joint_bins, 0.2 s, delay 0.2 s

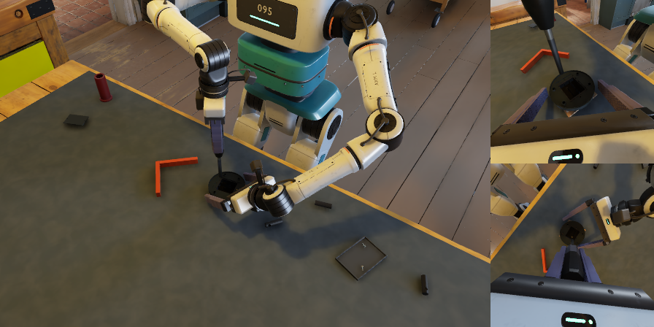R joints 99 -4 -92 68 -81 91 -56, 463 84 208, 0 0 -100, 78 63 0, 32. L joints 63 42 -89 72 -44 64 -101, 453 103 32, -22 -79 -58, -96 27 0, 128. Torso joints 349. Base. Camera 1030 609 930, -55 -42 -72, -61 79 0

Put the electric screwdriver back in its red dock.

133 152 132 148 132 135 125 43 141 136 125 131 124 138 147 255 128 128 128 128
